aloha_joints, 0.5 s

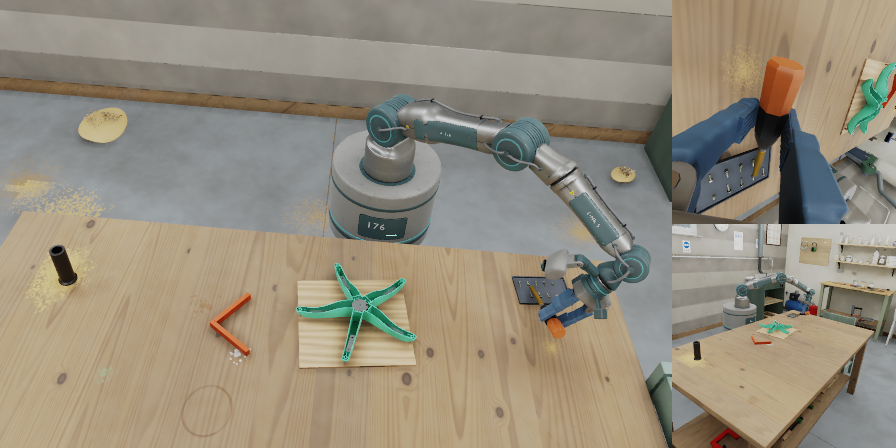R joints -48 65 53 -25 88 -119, 532 408 69, 5 -58 -81, -11 -81 57, 31. Torso joints 110. Base. Camera 1503 -129 1283, -71 -1 -70, -6 100 6
[-0.845, 1.126, 0.930, -0.430, 1.538, -2.082, 0.34, 0.110, 0.000, 0.000, 0.000]

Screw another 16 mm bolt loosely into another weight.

[-0.854, 1.107, 0.995, -0.420, 1.503, -2.062, 0.24, 0.110, 0.000, 0.000, 0.000]
